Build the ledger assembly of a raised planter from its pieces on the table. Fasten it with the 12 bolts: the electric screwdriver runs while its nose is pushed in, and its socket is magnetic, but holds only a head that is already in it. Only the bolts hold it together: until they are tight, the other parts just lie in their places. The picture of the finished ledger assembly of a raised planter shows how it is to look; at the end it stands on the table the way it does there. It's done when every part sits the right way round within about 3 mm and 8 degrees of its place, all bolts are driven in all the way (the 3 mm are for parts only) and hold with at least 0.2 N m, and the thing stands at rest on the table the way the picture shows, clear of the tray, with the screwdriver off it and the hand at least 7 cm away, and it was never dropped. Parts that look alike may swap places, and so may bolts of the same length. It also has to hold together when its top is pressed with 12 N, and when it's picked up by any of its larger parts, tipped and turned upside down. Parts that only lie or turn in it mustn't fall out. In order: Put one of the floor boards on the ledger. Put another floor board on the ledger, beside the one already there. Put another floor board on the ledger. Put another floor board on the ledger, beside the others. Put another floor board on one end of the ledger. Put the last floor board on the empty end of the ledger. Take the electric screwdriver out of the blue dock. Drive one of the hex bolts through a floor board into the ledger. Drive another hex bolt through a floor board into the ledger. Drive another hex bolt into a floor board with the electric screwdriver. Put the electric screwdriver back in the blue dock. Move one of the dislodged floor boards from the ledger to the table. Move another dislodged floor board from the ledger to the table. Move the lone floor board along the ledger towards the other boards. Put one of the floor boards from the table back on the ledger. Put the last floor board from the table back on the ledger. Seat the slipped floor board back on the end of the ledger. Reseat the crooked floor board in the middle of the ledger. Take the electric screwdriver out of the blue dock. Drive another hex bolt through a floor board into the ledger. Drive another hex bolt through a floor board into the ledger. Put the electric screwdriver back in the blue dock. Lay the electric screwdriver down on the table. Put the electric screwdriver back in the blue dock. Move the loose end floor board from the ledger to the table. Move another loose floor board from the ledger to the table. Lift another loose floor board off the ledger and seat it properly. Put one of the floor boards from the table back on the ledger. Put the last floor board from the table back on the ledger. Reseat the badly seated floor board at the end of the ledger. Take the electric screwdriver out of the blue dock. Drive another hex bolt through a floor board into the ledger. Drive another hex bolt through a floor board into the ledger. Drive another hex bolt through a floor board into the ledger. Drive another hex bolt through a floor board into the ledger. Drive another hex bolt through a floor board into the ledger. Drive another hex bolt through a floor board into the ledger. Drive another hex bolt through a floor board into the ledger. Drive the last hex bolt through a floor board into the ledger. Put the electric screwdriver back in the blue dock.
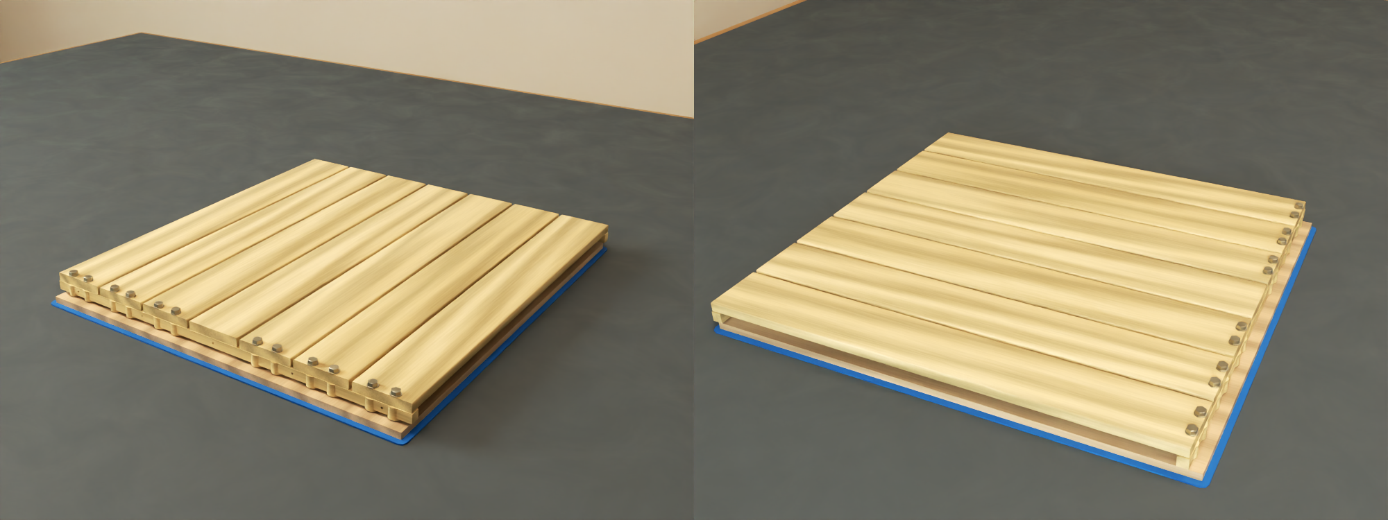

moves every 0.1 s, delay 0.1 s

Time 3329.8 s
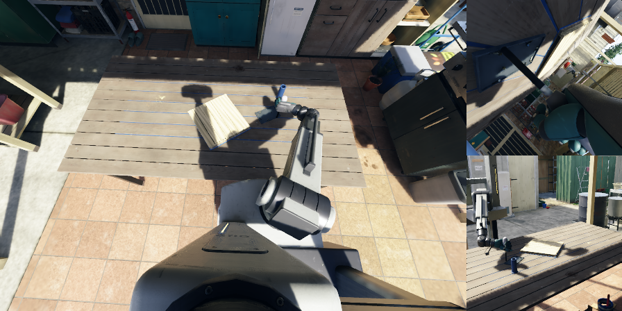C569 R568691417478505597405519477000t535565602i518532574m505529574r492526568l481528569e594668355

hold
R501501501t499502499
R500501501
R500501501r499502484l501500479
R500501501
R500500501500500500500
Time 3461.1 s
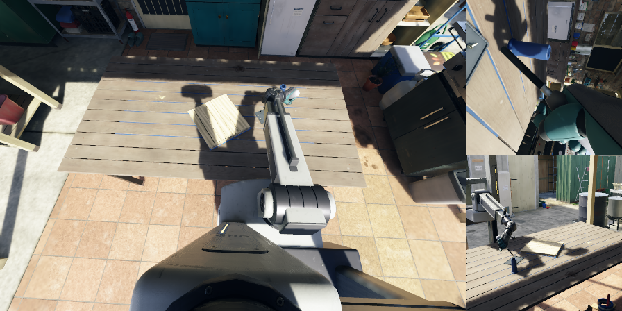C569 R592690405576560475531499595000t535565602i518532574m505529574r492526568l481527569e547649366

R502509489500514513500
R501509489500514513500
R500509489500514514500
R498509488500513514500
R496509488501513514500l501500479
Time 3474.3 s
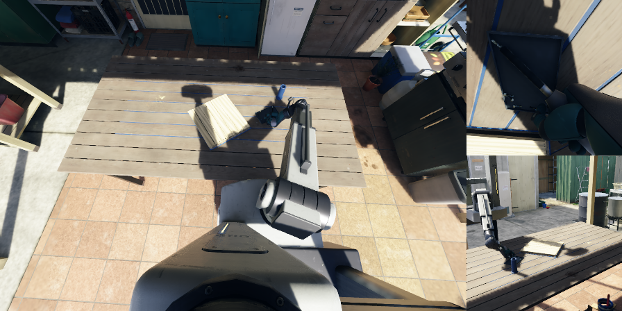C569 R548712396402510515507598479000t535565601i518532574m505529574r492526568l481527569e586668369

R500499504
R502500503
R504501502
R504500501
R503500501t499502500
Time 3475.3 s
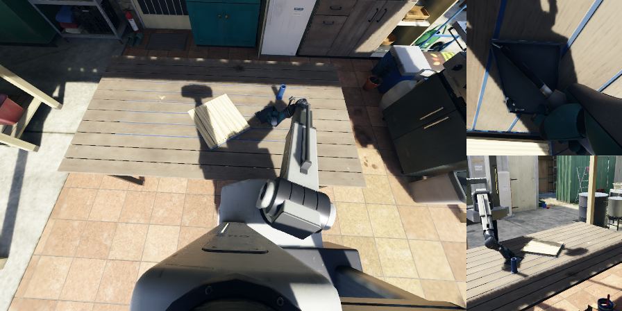C569 R549711397402511517507598479000t535565602i518532574m505529574r492526568l480527569e587668370

Rl502501479
hold
hold
Rt499502499
hold
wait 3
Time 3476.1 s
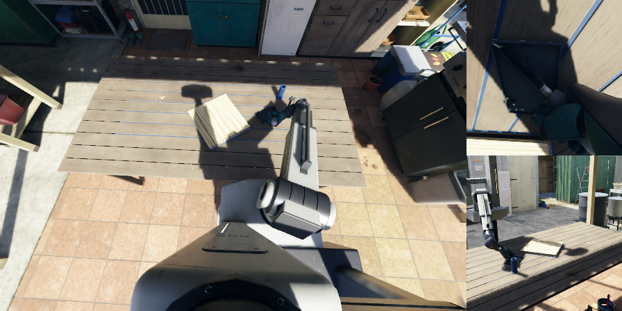C569 R549712397402511517507598479000t535565601i518532574m505529574r492526568l481527569e587668370

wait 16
Rr499501488
hold
hold
hold
hold
hold
R505500500500495500500
R511500499500489500500l501500479
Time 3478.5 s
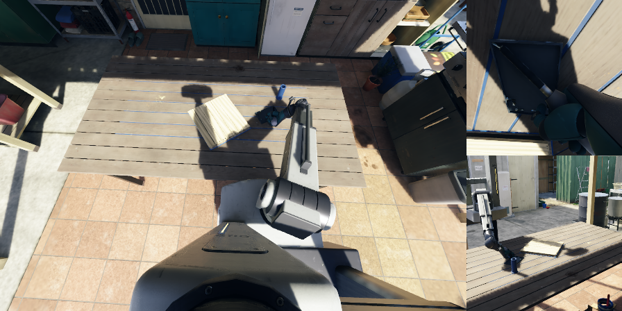C569 R550712397402511515508598479000t535565601i518532574m505529574r491526568l481527569e588668371

R510499500499490503500r500501487
R504498502499497506500
R501501502500498500500
R501505500499495491500
R501503500
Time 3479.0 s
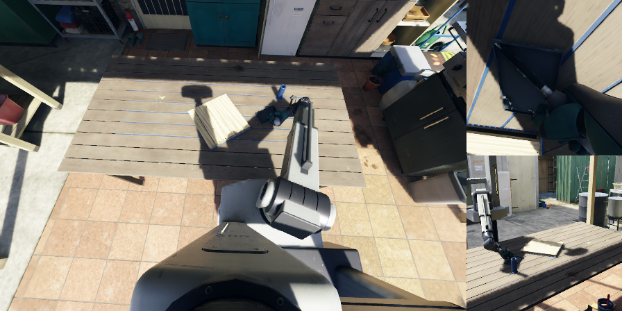C569 R553712396401512505511597480000t535565601i518532574m505529574r491526568l480527569e590668374

R500500502499500501500l502501479
R500499503500501504500t499503499
hold
R500500501r501501487l502501479
hold
hold
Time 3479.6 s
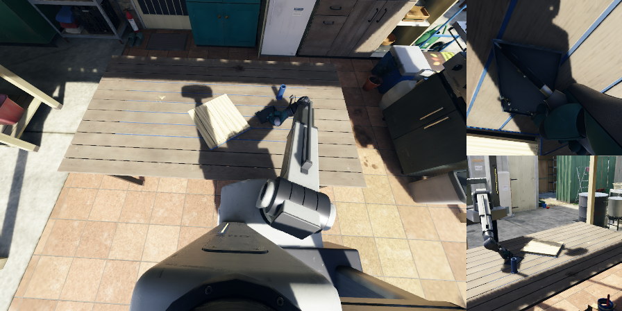C569 R552711396401511505510598480000t535565602i518532574m505529574r492526568l480527569e590668374

hold
hold
hold
Rt499502499r500501488
hold
hold
Rr499501487
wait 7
Rr500501488
hold
Rt498502498
R498500503499502500500
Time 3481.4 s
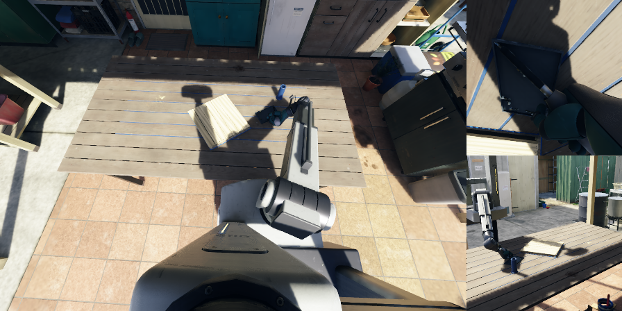C569 R552711396401511505510598480000t535565602i518532574m505529574r491526568l480527569e590668374

R494500505499507500500
R492500505499508500500t499502499
R495499503
Rr501501487
R501499501
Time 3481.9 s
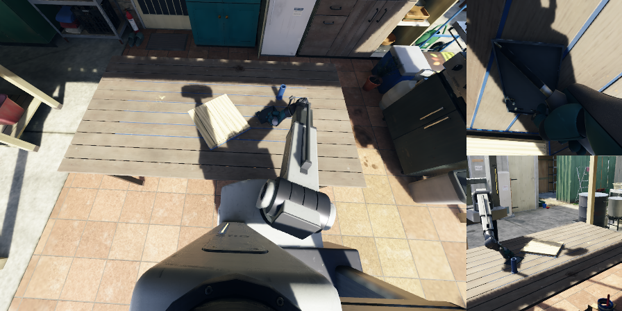C569 R550711397402511514508597479000t535565601i518532574m505529574r492526568l480527569e588668371

R501499501
R500499502
R500499502
R501499501500500500500r500501488
R501499501
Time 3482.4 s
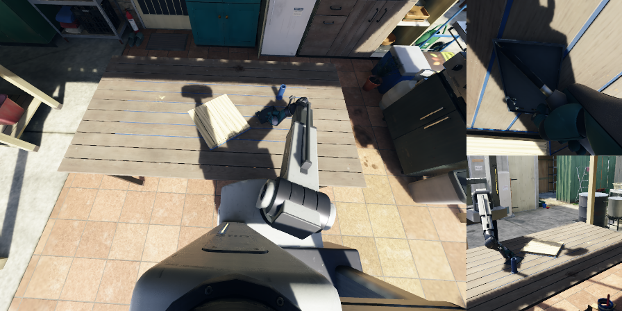C569 R550711397402511514508597479000t535566601i518532574m505529574r492526568l481527569e588667372

R501499502500500500500
Rr499501487
R500500501
hold
Rt499501500
hold
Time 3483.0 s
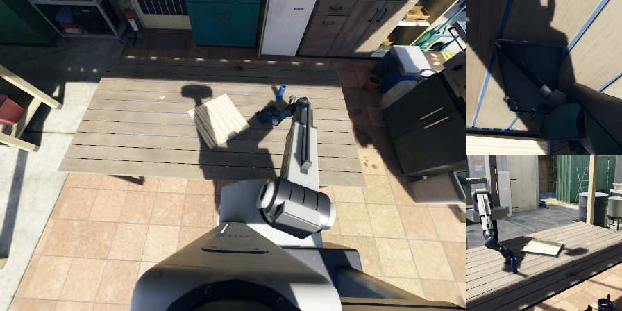C569 R550710397402510514507597479000t535565602i518532574m505529574r491526568l480527569e588668372

hold
hold
Rt499502499
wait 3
Rr500501488
R501499500
R501498499
R500496496
R499494494
R499493492
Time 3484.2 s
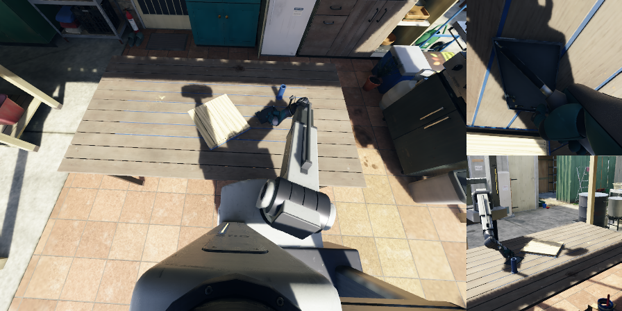C569 R550709395402510514507598479000t535565602i518532574m505529574r492526568l480527569e588666370

R499495489
R500498490
R500499495
hold
hold
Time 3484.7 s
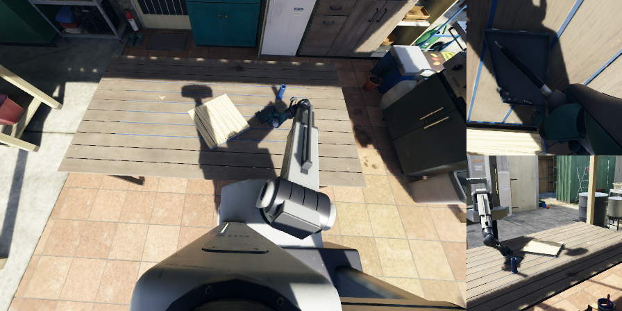C569 R549708392401510514507598479000t535565602i518532574m505529574r492526568l480527569e588665366

Rr500501487
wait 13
Rt499502498
hold
hold
Rt499502499
hold
Rt499502500
hold
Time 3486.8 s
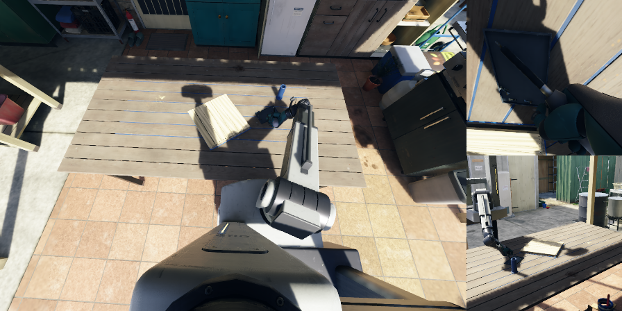C569 R549708392401510514507598479000t535565602i518532574m505529574r492526568l481527569e588665366

hold
Rt499502499
hold
hold
Rr500501488
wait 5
Rl501500479
hold
hold
hold
hold
Rl502501479
R499497500499501500500
R494491500497503500500
R487485499494505501500
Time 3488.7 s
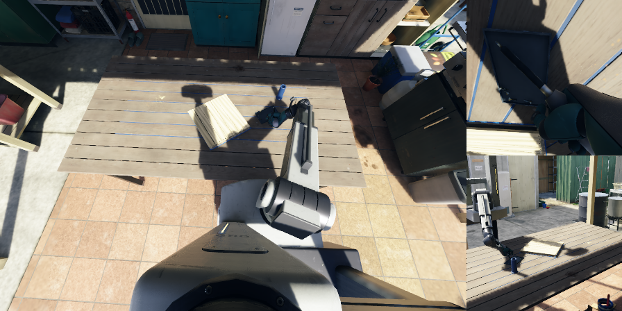C569 R549707392402510515506597478000t535565602i518532574m505529574r492526568l481527569e587663366

R478481498491507502500
R471480497489509503500r499501488
R466480495488511503500
R464481494488511504500
R464482495487511504500
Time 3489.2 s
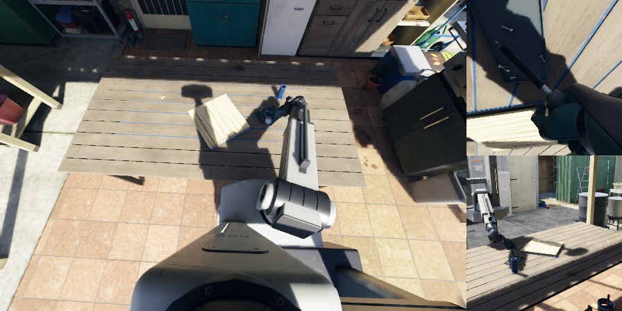C569 R534697391405509529497592460000t535565602i518532574m505529574r491526568l481527569e573655361

R465484495487512504500
R464484494487512504500
R465486494487511504500
R466488495487511504500
R468490495487511504500
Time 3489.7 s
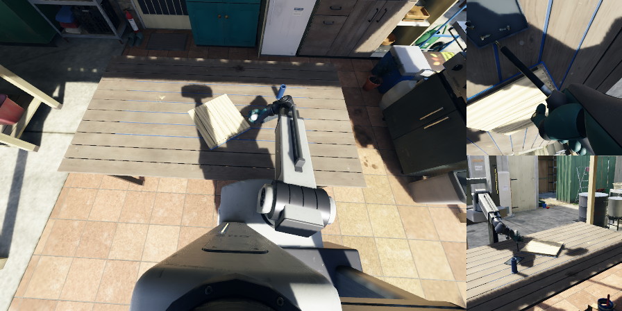C569 R513688388414512549477577440000t535565602i518532574m505529574r491526568l481527569e557649355

R471493495487511504500
R473495497487512504500
R475496500487511504500r500501487
R477497503487511504500
R479498506487511504500
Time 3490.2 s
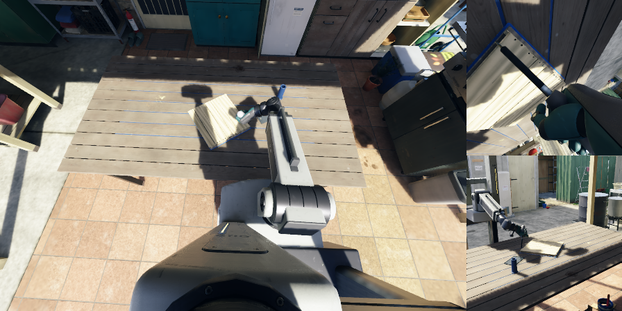C569 R500685387423519561460560431000t535565602i518532574m505529574r491526568l481527569e546648351

R482499505487512504500
R485502502487512503500t498501498
R490505498488511503500
R494507495491508503500
R498507495494506502500
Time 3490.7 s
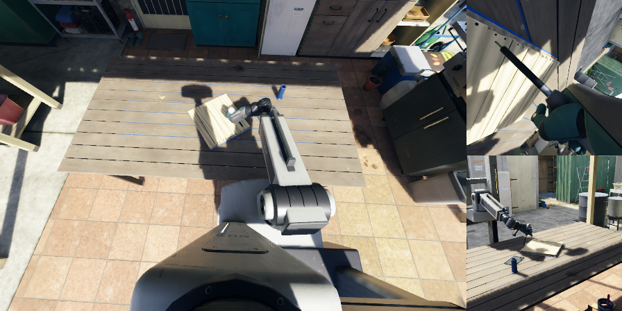C569 R491687388436529571442541430000t535565601i518532574m505529574r492526568l481527569e539649348

Rt499502500
hold
R501500500499500500500
Rt499501500
hold
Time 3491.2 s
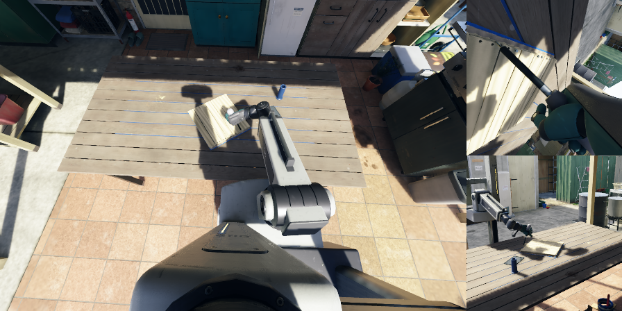C569 R491688387438531572438537431000t535565602i518532574m505529574r492526568l481527569e539650347

hold
hold
Rr500501488
Rt499502499
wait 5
R501500502
R499500503
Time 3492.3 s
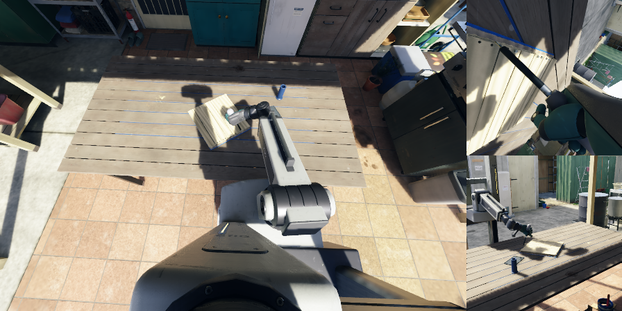C569 R491688387438531572438537431000t535565602i518532574m505529574r492526568l481527569e539650347

R497500504
R497500503
hold
R500500501
R500501501
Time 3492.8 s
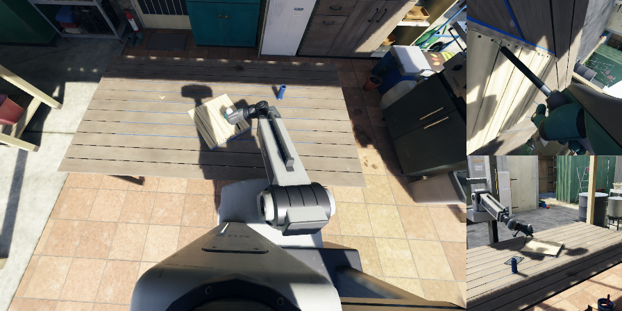C569 R490689388438531572438537431000t535565602i518532574m505529574r492526568l481527569e538650348

R500501501
R500500501t499503499
R500500501
R501501500
R501501500l501500479
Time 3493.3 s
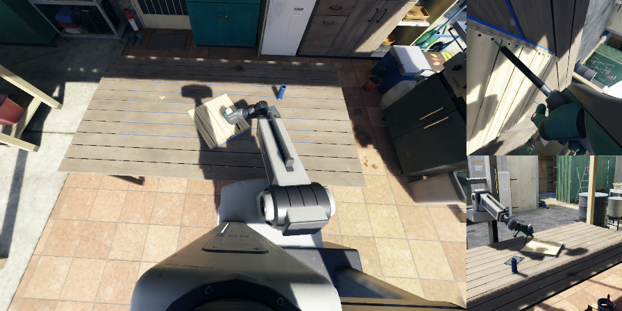C569 R489689388438531572438537431000t535565602i518532574m505529574r492526568l481527569e537651348

R500500500
R500500500
R500501500
R500501500
R501500501500500500500l502501479
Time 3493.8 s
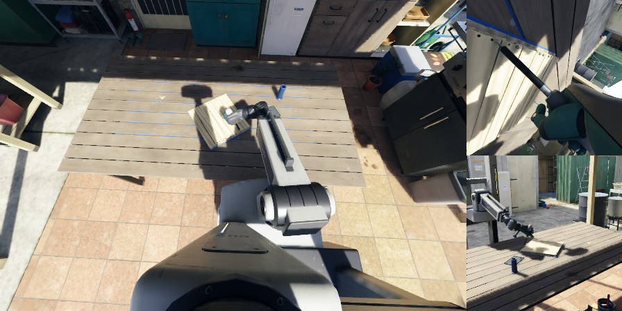C569 R489690388438531572438537431000t535565602i518532574m505529574r492526568l480527569e537651348

Rt499502498
hold
hold
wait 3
R501499500
R500498500
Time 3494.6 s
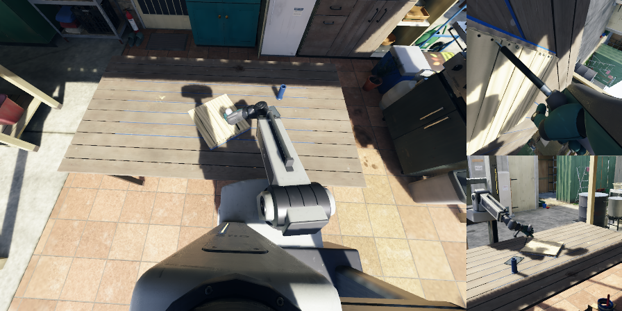C569 R489690388438531572438537431000t535566601i518532574m505529574r492526568l481527569e537651348

R500498500
R501499500499499499500
hold
R501499501
Rt499502500
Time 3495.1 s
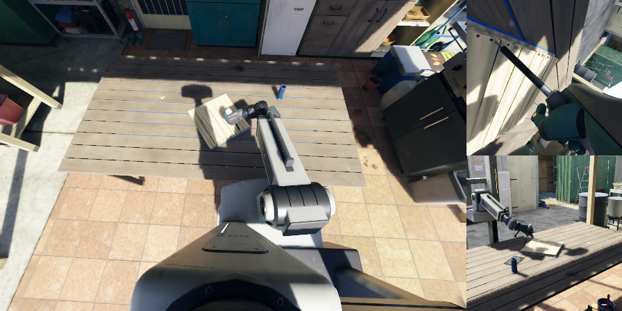C569 R489689387438532571439538430000t535566601i518532574m505529574r492526568l481527569e537650348

hold
hold
Rt499502499
hold
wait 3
Rt499502498
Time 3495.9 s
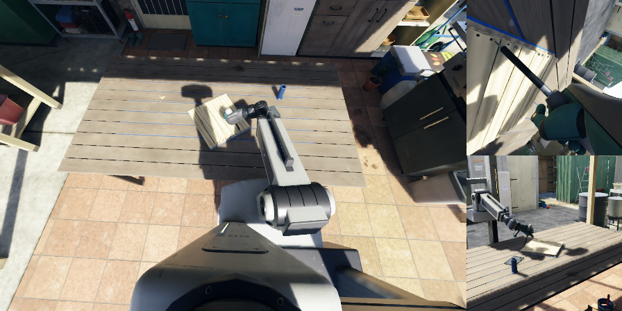C569 R489689388438532571439538430000t535565602i518532574m505529574r492526568l481527569e537650348

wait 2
R503500501500501500500
R506499501
R506499501
R504500501
R501501501
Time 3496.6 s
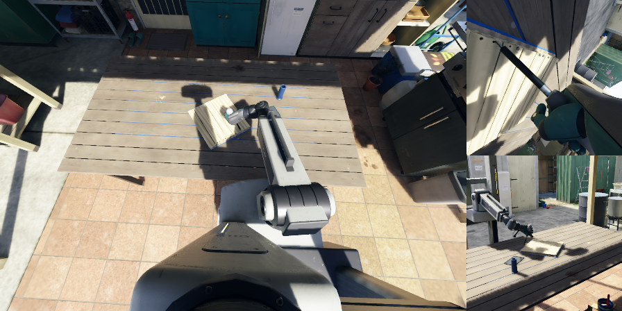C569 R491689388438531572438538431000t535565601i518532574m505529574r492526568l481527569e538650348

R500501501
hold
R501501501t499502500
Rr499501487
R500500501
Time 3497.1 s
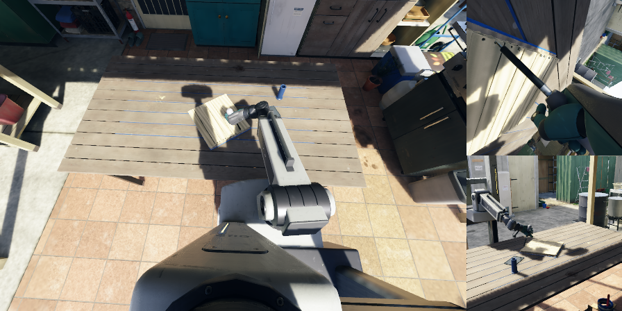C569 R490690388438532572438538431000t536565602i518532574m505529574r492526568l481527569e538651348

hold
R499500501
R503498500500500504500
R510494499501500510500
R517491498502500515500t498502498
